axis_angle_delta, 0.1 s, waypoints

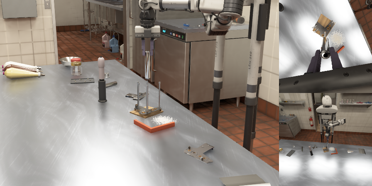R 639 69 304, -1 -1 -100, -93 37 0, 24. Base. Camera 1271 1648 648, -33 -89 -30, -94 35 -1

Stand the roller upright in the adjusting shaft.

position: 0.1 -0.1 -0.4; rotation: -0.09 -0.04 1.00 0.8; gripper: 1.4
base: 0.0 0.0 0.0
